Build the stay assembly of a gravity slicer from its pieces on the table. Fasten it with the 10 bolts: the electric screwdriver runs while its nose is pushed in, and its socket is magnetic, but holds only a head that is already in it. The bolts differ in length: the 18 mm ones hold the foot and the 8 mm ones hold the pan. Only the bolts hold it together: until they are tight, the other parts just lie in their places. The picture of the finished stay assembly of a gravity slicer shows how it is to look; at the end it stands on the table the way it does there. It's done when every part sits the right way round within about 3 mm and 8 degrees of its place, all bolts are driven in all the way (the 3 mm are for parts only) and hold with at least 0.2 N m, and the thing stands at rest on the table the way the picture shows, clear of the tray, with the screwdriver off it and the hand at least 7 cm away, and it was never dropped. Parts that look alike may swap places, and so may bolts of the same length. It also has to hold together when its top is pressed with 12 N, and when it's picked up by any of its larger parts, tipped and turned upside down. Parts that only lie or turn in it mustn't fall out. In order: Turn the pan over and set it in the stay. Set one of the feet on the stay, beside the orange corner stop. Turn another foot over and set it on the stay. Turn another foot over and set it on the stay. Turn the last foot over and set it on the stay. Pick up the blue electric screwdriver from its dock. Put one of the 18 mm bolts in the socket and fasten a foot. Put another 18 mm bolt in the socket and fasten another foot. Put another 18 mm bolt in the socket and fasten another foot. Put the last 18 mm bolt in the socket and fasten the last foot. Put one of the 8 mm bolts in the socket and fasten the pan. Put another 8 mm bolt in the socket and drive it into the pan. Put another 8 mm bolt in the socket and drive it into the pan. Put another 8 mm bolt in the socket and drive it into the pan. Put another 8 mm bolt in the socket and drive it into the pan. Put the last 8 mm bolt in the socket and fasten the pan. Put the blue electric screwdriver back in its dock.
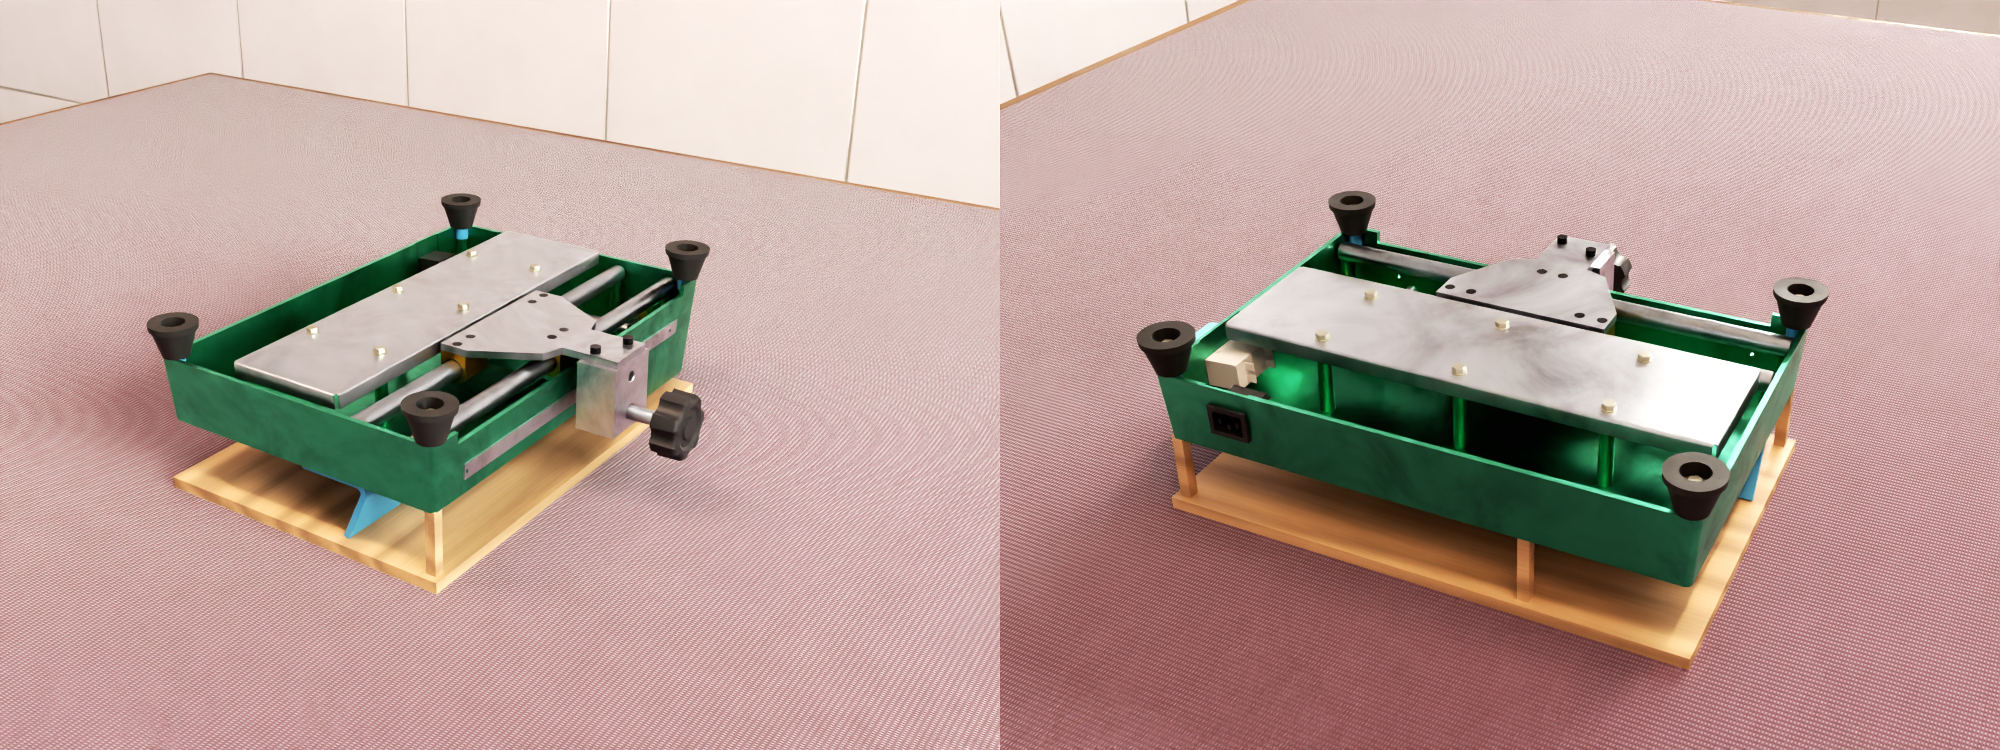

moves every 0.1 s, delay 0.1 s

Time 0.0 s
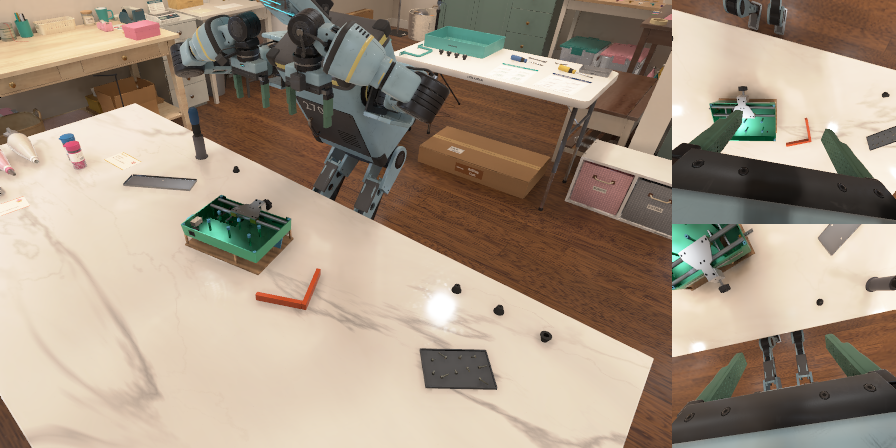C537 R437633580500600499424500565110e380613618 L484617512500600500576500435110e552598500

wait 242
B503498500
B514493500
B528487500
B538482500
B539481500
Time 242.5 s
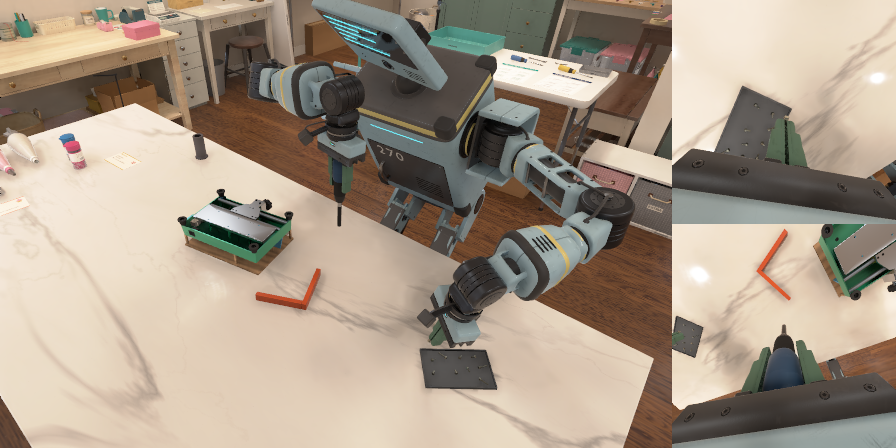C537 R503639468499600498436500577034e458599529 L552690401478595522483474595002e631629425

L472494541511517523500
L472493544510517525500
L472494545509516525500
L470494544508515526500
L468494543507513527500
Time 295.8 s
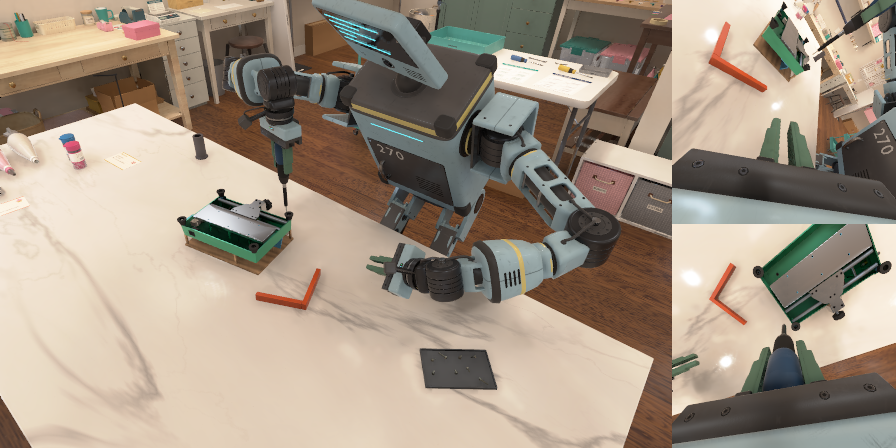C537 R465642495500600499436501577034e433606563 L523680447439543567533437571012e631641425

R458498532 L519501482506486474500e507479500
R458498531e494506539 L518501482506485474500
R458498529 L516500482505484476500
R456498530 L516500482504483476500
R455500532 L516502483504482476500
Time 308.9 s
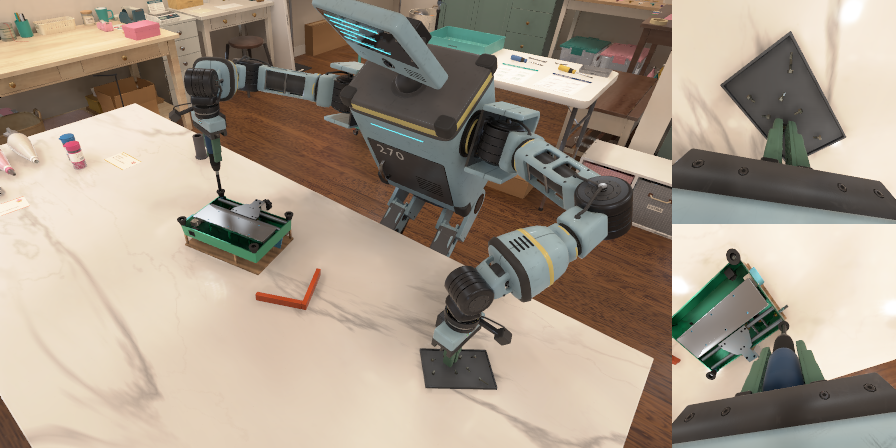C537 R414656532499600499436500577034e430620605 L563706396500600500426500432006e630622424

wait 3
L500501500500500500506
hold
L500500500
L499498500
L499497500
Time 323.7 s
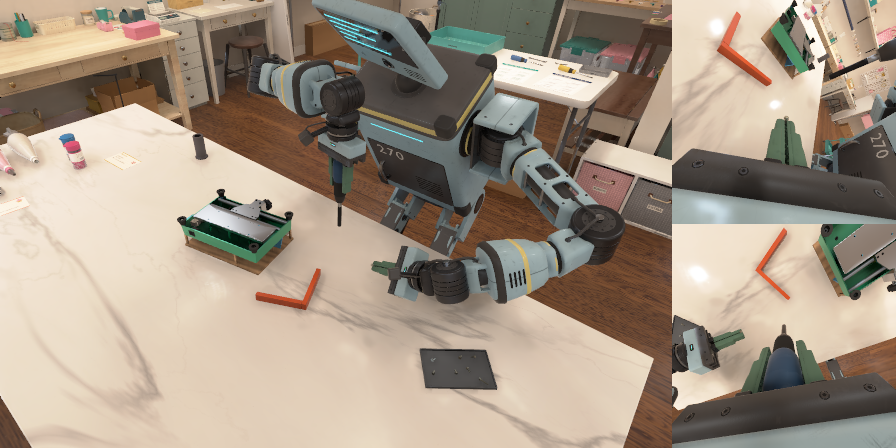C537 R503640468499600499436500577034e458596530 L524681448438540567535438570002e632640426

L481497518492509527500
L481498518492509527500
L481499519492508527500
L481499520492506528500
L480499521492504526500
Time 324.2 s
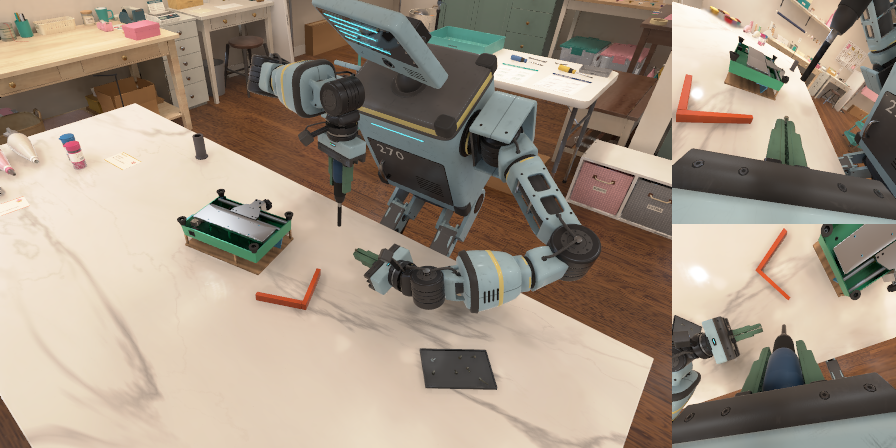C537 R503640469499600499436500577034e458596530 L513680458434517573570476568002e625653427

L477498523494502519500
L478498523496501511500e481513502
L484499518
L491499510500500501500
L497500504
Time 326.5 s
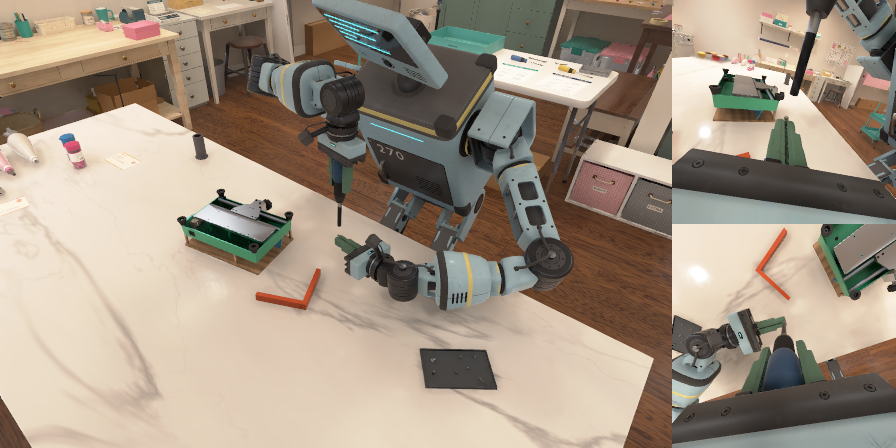C537 R503640469499600499436500577034e458596530 L503680469434506575575500566002e615664429

R500508500
R500510500
R499510501
R499509501
R499507501
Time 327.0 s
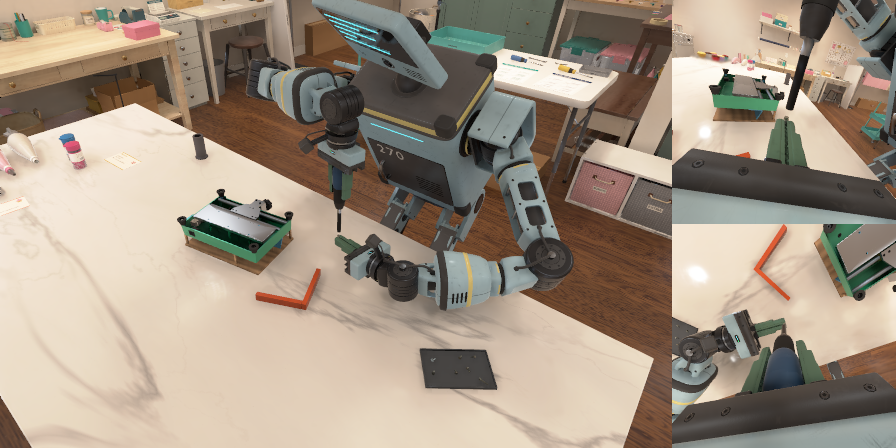C537 R503645469499600499436500577034e457598530 L503680469434506575575500566002e615664429

R500504500 L500499500
R500503500
R500503500
R499502500
R500502500
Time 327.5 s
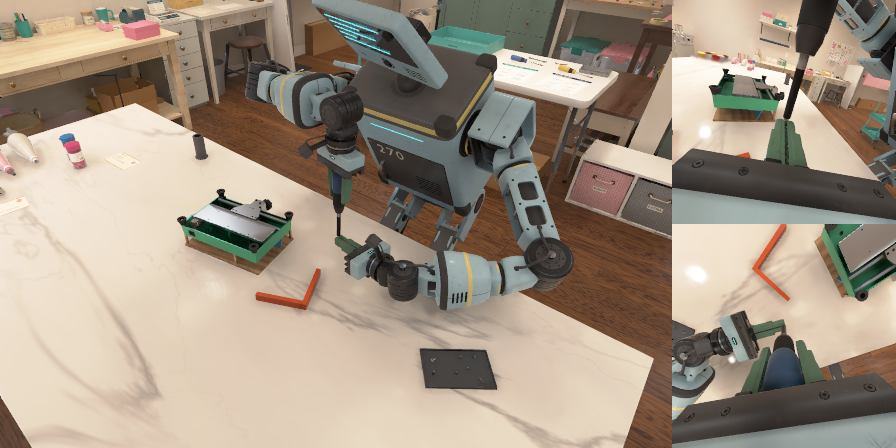C537 R503648469499600499436500577034e456600530 L503679469434507575575500566002e615664429

R500503500
R500503500
R500504500
hold
R500504500
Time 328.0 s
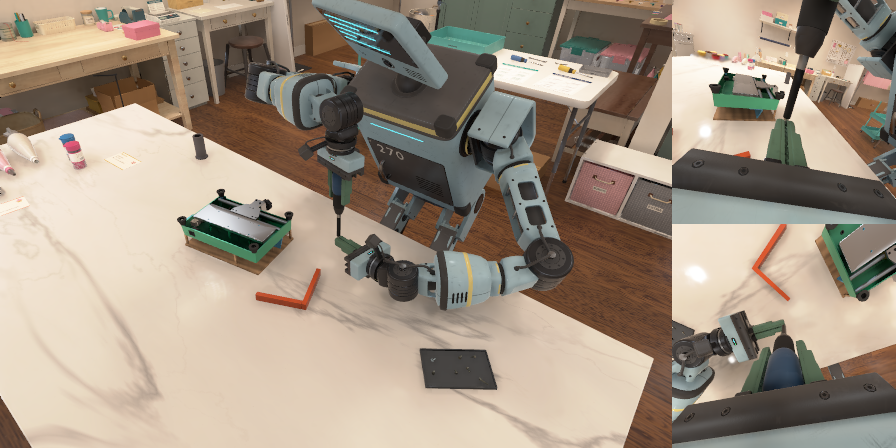C537 R503649469499600499436500577034e456600529 L503680469434507575575500566002e615663429

R500504500
R500505500
hold
R500504501
R500504501
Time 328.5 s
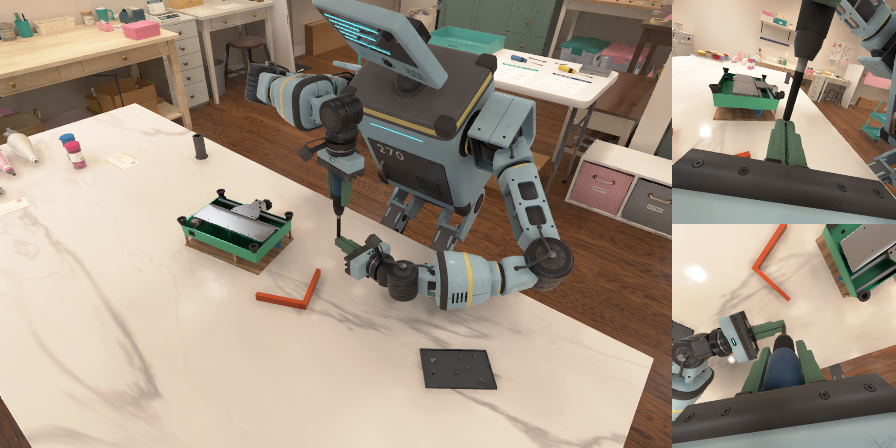C537 R503649469499600499436500577034e456601529 L503680469434507575575500566002e615663429

hold
hold
R500501500
R500500500
R501499501
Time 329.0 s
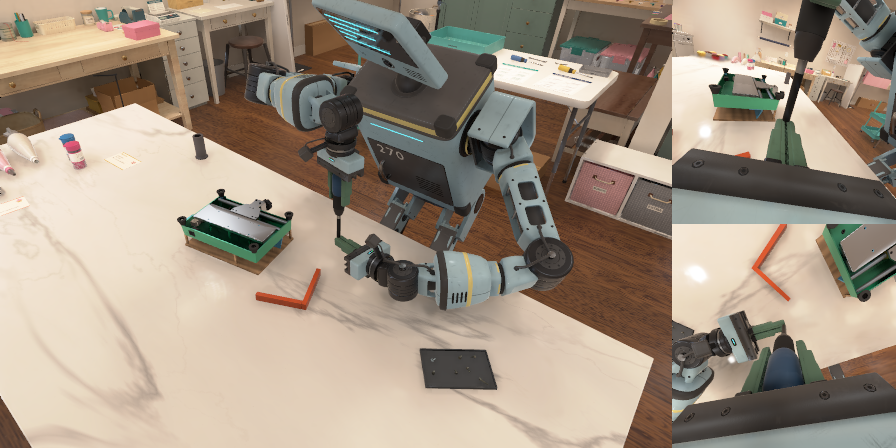C537 R503649469499600499436500577034e456601530 L502680469434507575575500566002e615663429

hold
hold
R500501500
hold
hold
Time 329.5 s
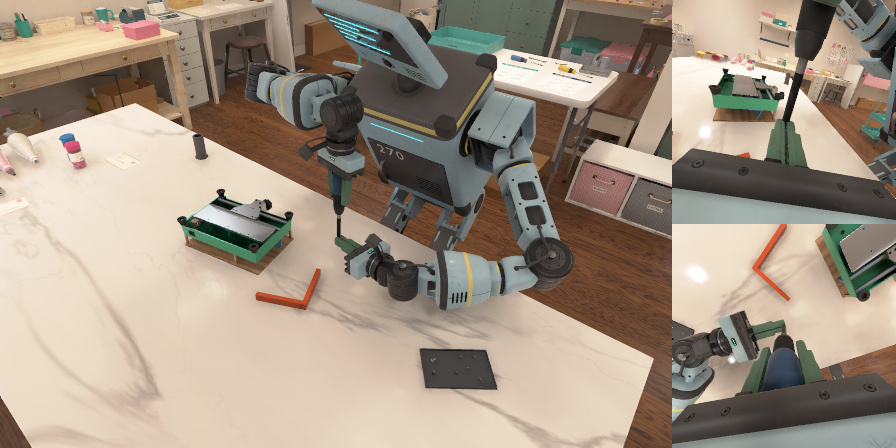C537 R503649469499600499436500577034e456600529 L503679469434507575575500566002e615663429

hold
hold
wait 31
L500500500500500500515
L500500500500500500513
hold
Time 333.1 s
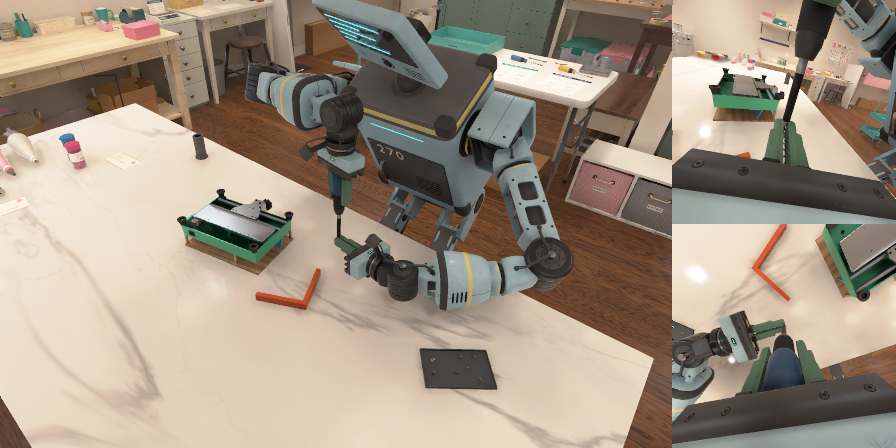C537 R503649469499600499436500577034e456601529 L502680469434507575575500566011e615663429

hold
R500498500 L501500500
R499494501 L504500496
R498489504 L509499491
R490486509 L516499482498500499500
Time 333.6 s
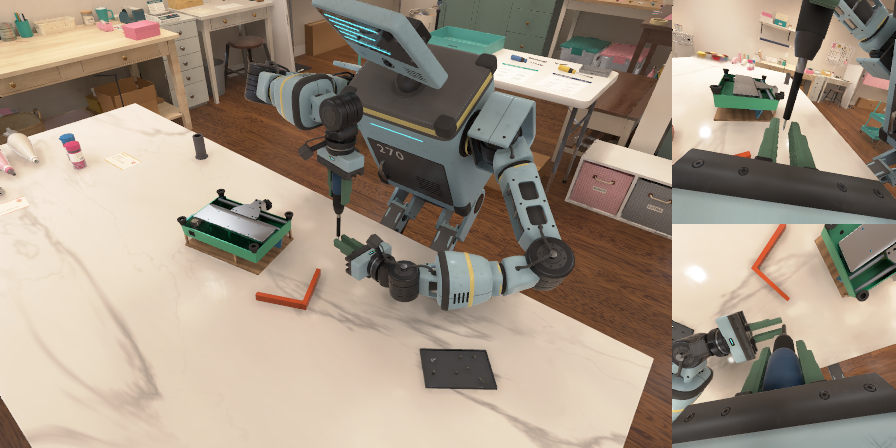C537 R503648469499600499436500577034e456600530 L504679468434507575575500566015e616663429

R481485516e486491519 L523500473496500496500
R474488525 L529501465491501492500
R469494533 L534502462487501489503
R464498536 L536503460485500487500
R462499535e473505542 L537503460484500486497e521468498
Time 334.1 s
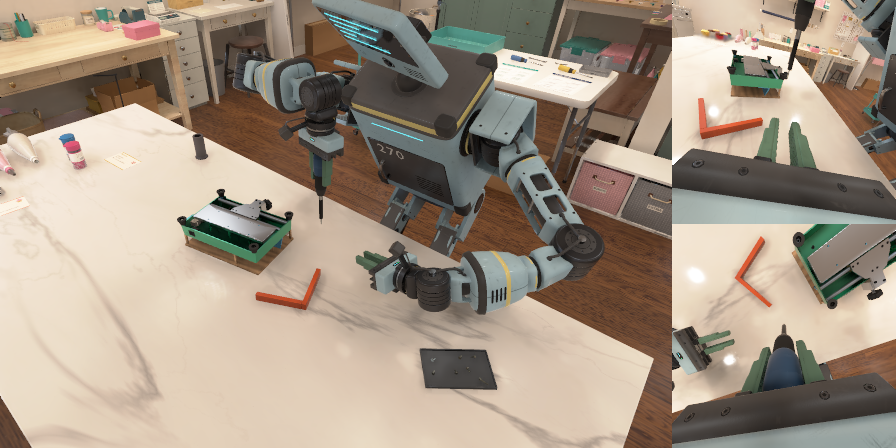C537 R490643482499600498436501577034e446598542 L519680450436527572575500566018e626653427

R462500536 L537503458483501486500
R465502535 L536503457483501486500
R470508529 L535505459483500485500
R476513521e489510528 L535506460483500485500
R485513512 L537505460483501485500e508484501
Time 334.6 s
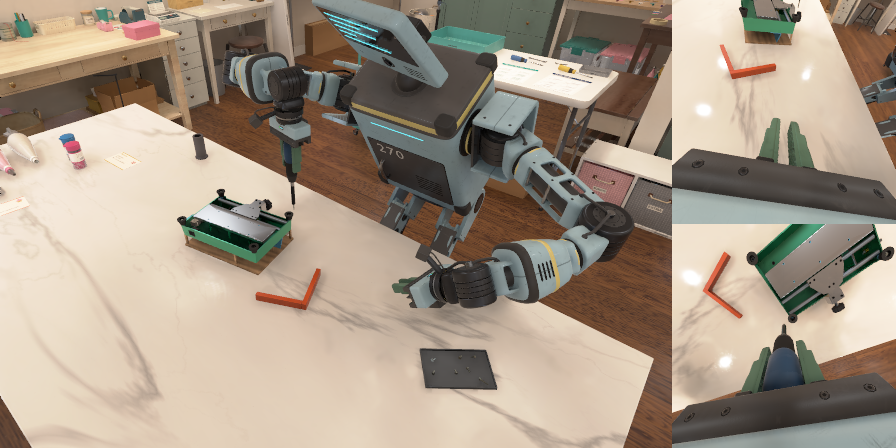C537 R471645500499600498436501577034e434603564 L539682427448563558575501566013e636640427

R492510506 L540503459483501484500
R497505503 L541502457482501484500
R499502501 L540504456482501484500
L539503456482501484500
L540505457481500484500
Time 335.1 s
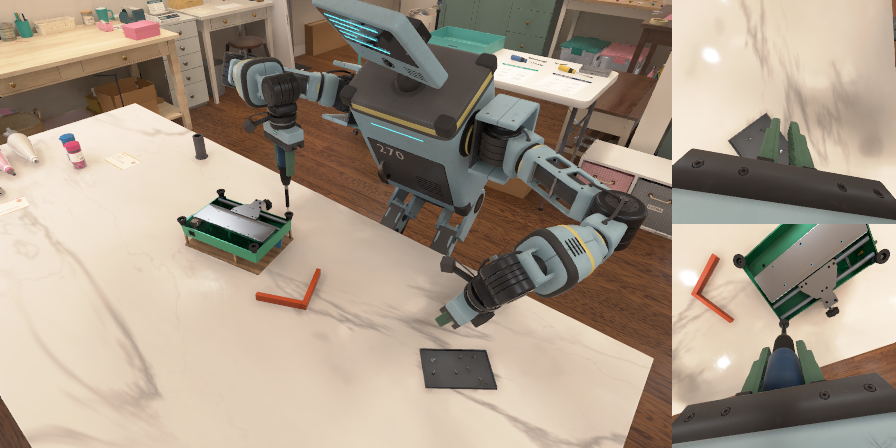C537 R468649502499600499436500577034e432606570 L560683404472590532576501565013e640633428

L537515459481500484500e502495501
L533526463482501484500
R500500500 L524534472486501487500
L514538484491501491500
L506531493495501496500
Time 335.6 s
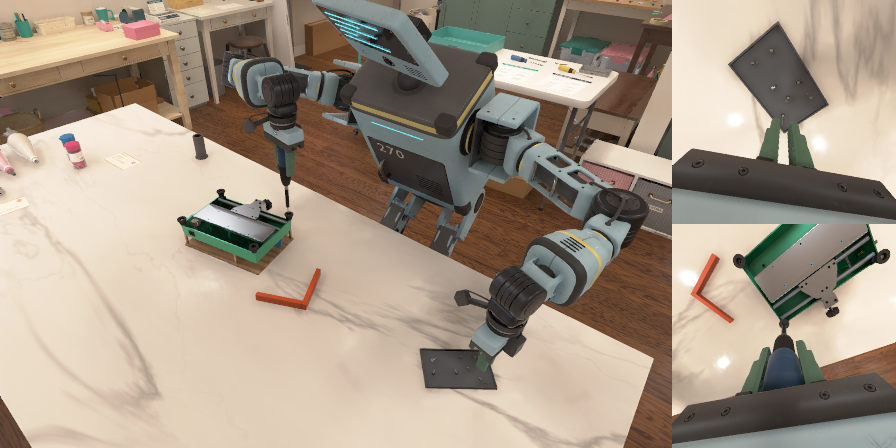C537 R468650502499600499436500577034e432605570 L578695385497600504577500564013e641632428

L502519498
L500508500499500500500
L499503501
hold
hold
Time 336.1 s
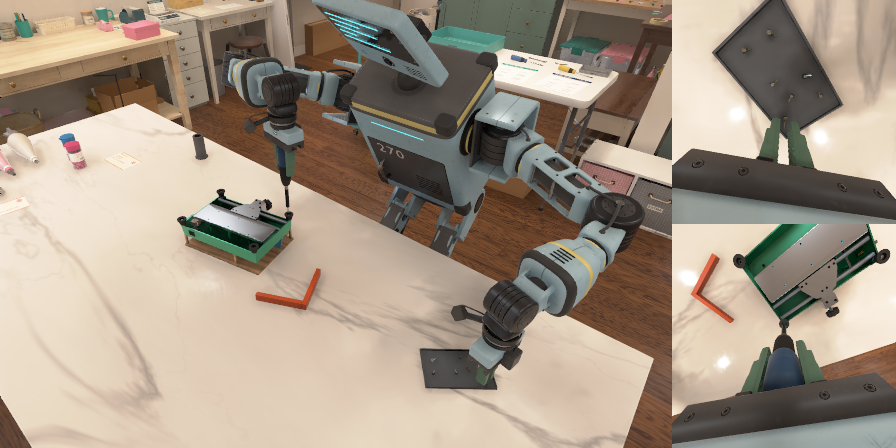C537 R468649502499600499436500577034e432605570 L579702384499600500577500564013e640635428

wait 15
R500500500 L500501501
R501502500 L498502502
R501505501 L497503504500499500500
R501506501 L496504505
R500505501 L496506503499499500500
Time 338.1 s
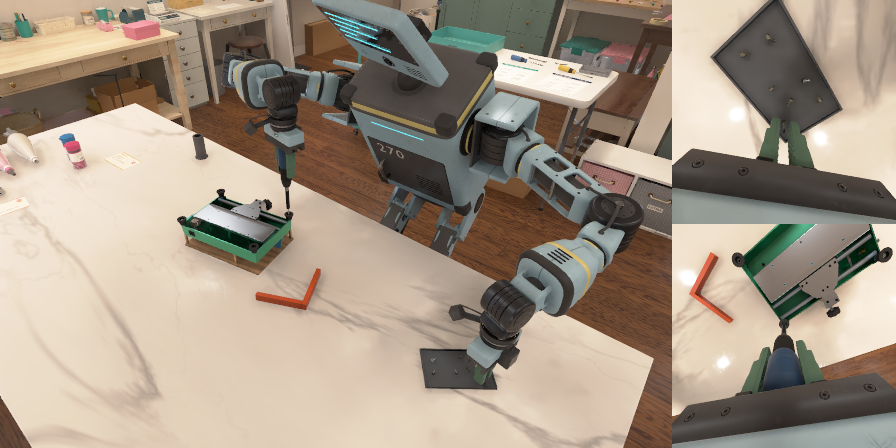C537 R468651503499600499436500577034e432606570 L578703385499600501576500564013e640635428

R500503500 L497507501499499500500
R500502500 L499506500
R501502500 L501504500
L501502500
hold
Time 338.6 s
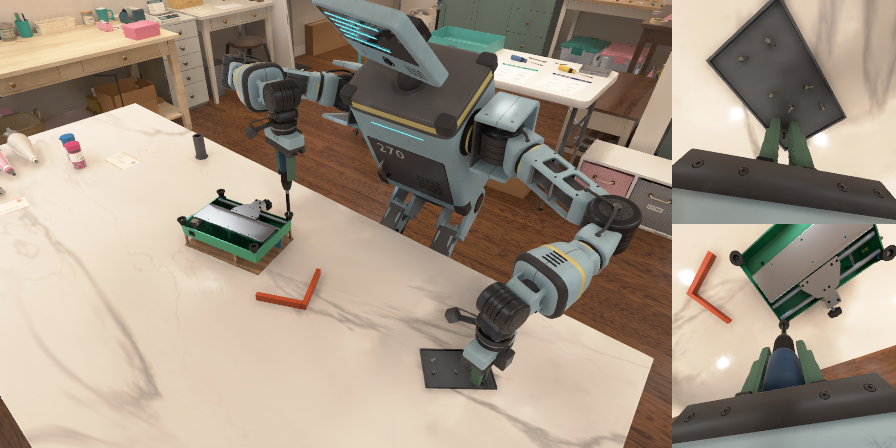C537 R468653503499600499436500577034e431607570 L577706385499600500576501565013e639636428

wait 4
R500500500
hold
hold
hold
R500500500
R501502500
R501503500
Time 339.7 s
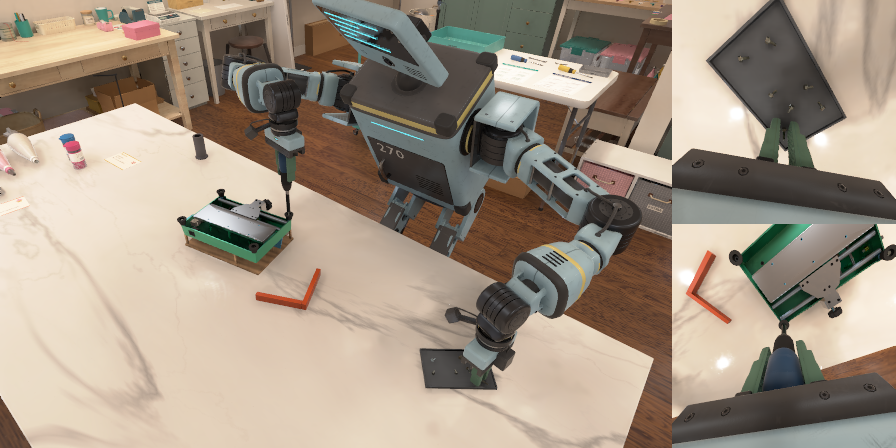C537 R468654503499600499436500577034e431607570 L577706385499600500576501565013e639636428

R500503500
R500502500
R500502500
hold
R500500500
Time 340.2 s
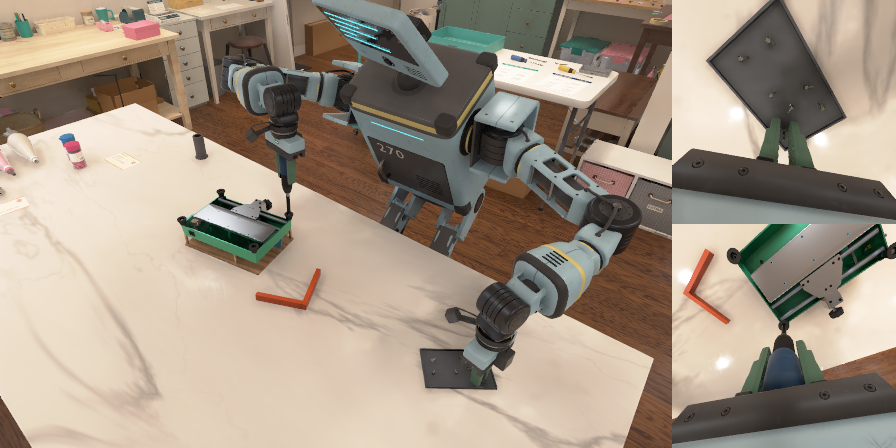C537 R468655503499600499436500577034e431608570 L577706385499600500576501565013e639636428

R500501500
hold
R500501499
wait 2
R501500500
hold
R501500501
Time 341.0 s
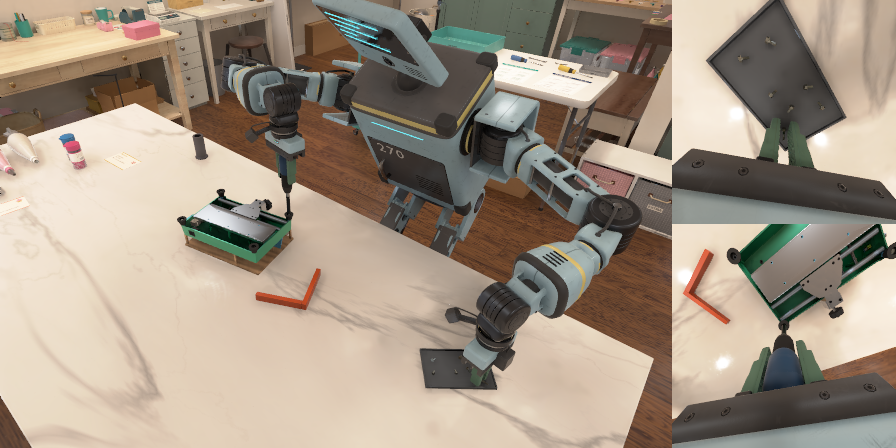C537 R468656503499600499436500577034e431608570 L577706385499600500576501565013e639636428

R500500501
R499500501
R499500500
R499500499
R500499498
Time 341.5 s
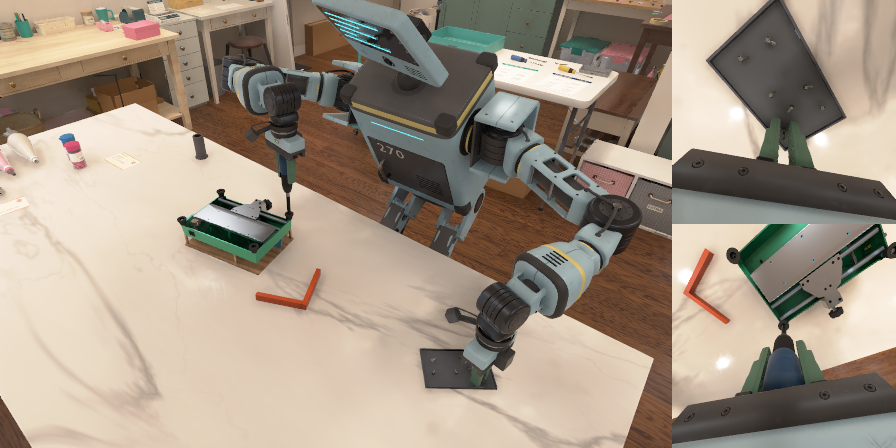C537 R468656503499600498436500577034e431609570 L577706385499600500576501565013e639636428

hold
R501500500
hold
hold
hold
